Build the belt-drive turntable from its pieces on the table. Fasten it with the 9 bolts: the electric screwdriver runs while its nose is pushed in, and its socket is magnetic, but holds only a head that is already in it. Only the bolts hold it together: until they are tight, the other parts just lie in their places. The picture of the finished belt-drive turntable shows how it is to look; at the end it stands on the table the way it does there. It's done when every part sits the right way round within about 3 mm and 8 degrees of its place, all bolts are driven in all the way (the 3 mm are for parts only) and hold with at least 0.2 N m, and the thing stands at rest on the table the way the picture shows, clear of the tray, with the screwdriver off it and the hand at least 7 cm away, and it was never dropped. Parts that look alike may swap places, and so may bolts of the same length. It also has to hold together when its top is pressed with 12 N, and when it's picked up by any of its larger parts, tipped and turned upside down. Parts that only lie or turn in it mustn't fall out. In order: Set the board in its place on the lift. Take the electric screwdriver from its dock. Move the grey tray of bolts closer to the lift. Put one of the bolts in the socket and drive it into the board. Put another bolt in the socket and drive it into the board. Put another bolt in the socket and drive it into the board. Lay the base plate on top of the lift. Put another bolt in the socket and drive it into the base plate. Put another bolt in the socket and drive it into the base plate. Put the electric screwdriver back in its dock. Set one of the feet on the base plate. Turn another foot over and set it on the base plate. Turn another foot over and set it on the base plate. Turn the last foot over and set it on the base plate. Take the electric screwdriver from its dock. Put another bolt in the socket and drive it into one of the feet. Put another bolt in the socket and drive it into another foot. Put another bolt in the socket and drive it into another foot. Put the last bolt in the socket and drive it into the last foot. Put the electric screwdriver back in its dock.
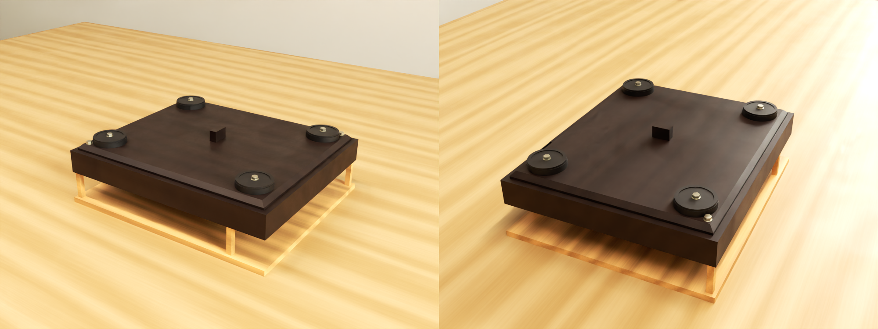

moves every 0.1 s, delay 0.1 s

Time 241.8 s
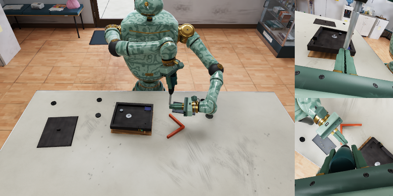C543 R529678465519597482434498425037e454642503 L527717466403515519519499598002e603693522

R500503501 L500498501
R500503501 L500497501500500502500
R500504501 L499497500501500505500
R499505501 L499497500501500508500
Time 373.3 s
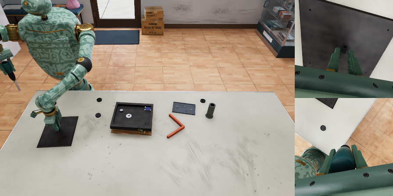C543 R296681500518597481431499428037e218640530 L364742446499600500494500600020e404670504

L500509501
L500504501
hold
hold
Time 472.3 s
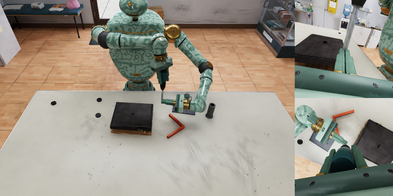C543 R518680476514596478418499443037e440633508 L516717477402500519519499598001e590696533

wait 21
L500498500500500501514
hold
R499499500 L499499501500500500500
hold
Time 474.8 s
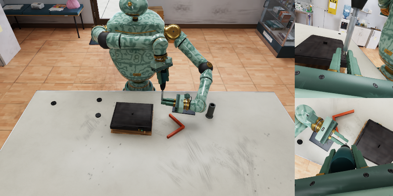C543 R518680476514596478418499443037e440633508 L516717477402499519519500598015e590696533

L500500501
hold
hold
L503500500
L508500499
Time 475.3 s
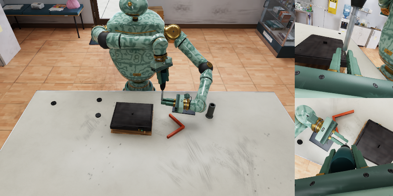C543 R518680476514596478418499443037e440633508 L516717477402499519519499598015e590696533

L515501499497500497500
L521503500492501493503
R497499500 L520505503486502488500
R491499498500501500500 L515509507480503482494
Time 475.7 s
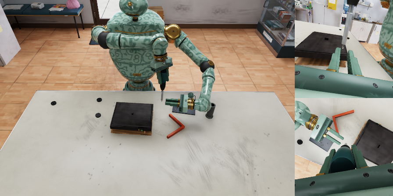C543 R517680476514596478418499443037e440633508 L524718476402508519520506598018e592694533

R481500493 L511510510476505478500
R471500489500502500500 L510510510476507477500
R462500484 L511510510477508477500
R457501481501502501500 L512509510478510477500
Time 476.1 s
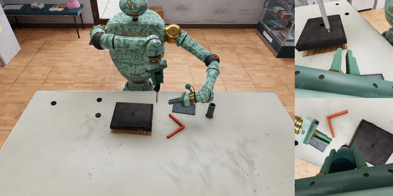C543 R508680472514596477417499445037e433633506 L529722480412544518534531589012e599686537

R455501480501503501500 L512509510479513476500
R454500480500503500500 L513509510480514476503
R454499480 L513508509482515477500
R456499480500502500500 L514507509484517476496
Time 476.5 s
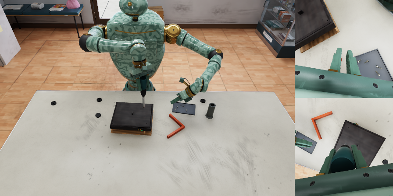C543 R488681463513597477415499448037e417635503 L534727484437576513562540568015e604678540

R455499479500503500500 L515506509485518475500
R454499479500503501500 L515506509487519475500
R453499480500503501500 L514508509489519475500
R452499480 L514510509491520475500
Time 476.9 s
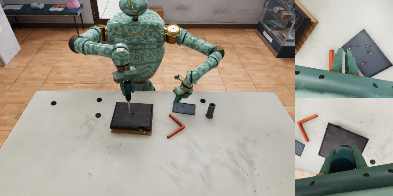C543 R468682454511597477413499451037e402637504 L541730488472596506589524539008e604673539

R455499480500502500500 L512516508494516479500
R458501482499503500500 L508524505497510487500
R469508487 L504526503499505493500
R484516493500501500500 L500520502
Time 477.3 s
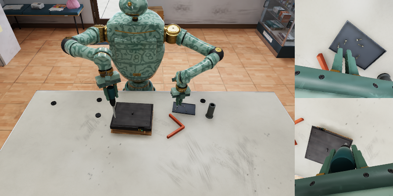C543 R449683445511596476411498454037e391640506 L545738490498600501598502518008e602672535

R494517498 L500511501
R499513501 L500504501
R500507501
hold
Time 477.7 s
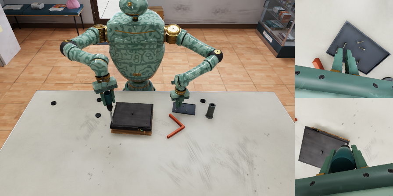C543 R446690444511597476411499454037e388645506 L545743491499600501598500518008e601675534

hold
hold
L500499501
hold
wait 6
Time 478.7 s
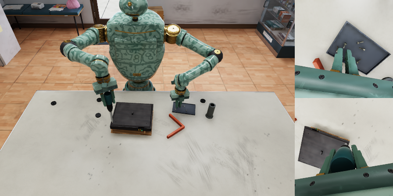C543 R446690444511597476411499454037e388645506 L545743491499600501598501518008e601675534

hold
hold
hold
hold
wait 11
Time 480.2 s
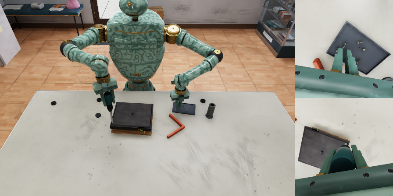C543 R446690444511597476411499454037e388645506 L545743491499600501598501518008e601675534

hold
R500500502
R500501502
R499502502
R499503502
R500504502
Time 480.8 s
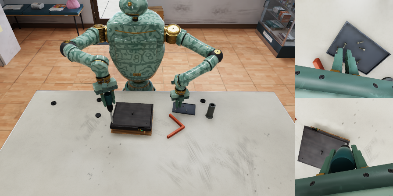C543 R446691445511597476411499454037e388646506 L545743491499600501598501518008e601675534

R500503501
R500503501
R500503501
R500503501
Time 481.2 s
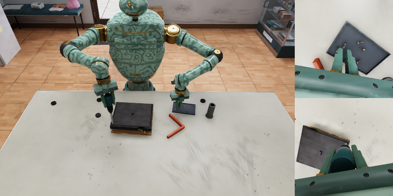C543 R446694445511597476411499454037e387647506 L545743491499600501598501518008e601675534

R500503501
R500502501
R500502501
R500498501
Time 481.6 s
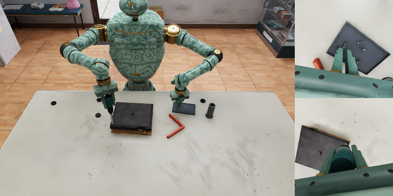C543 R446695445511597476411498454037e387648506 L545743491499600501598501518008e601675534

hold
hold
hold
hold
